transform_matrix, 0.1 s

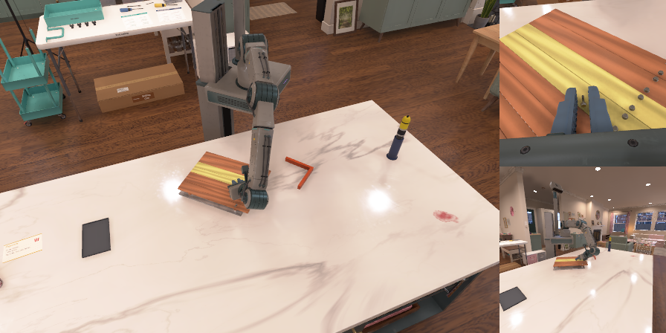R 195 -463 62, -63 59 -50, 68 73 0, 12. Base. Camera 631 -1258 1047, -30 64 -70, 91 42 -1
matrix: -0.369 0.681 -0.633 0.195 0.338 0.733 0.591 -0.463 0.866 0.004 -0.501 0.062; gripper: 0.012
base: 0.000 0.000 0.000

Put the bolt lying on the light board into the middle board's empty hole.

matrix: -0.371 0.677 -0.636 0.194 0.337 0.736 0.587 -0.462 0.866 0.003 -0.501 0.058
